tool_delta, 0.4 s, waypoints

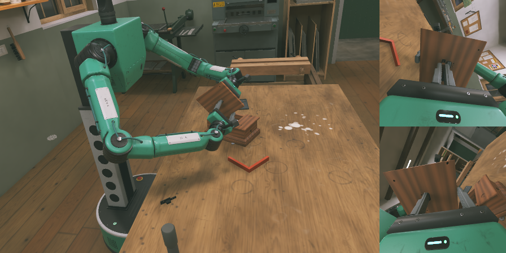R 109 569 1183, 38 -20 91, 64 76 -10, 73. L 101 545 1214, -38 20 -90, -62 -78 9, 7. Base. Camera 801, -5 48 88, 100 10 0

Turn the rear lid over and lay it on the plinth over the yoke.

R500500494500500500501 L500500499500501501493 B500501500
